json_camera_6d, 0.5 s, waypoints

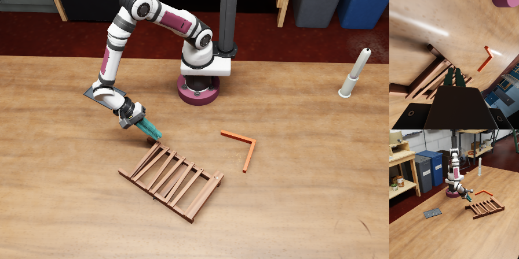R -130 19 1179, 60 56 57, 79 -50 -34, 6. Camera 1084, -3 -55 -84
{"arm": {"position": [-0.130, 0.019, 1.179], "rotation": [-0.090, -0.657, 0.748, 0.794, -0.501, -0.344], "gripper": 0.006}}

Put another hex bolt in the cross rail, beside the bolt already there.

{"arm": {"position": [-0.018, 0.088, 1.130], "rotation": [-0.435, -0.209, 0.876, 0.689, -0.704, 0.174], "gripper": 0.004}}
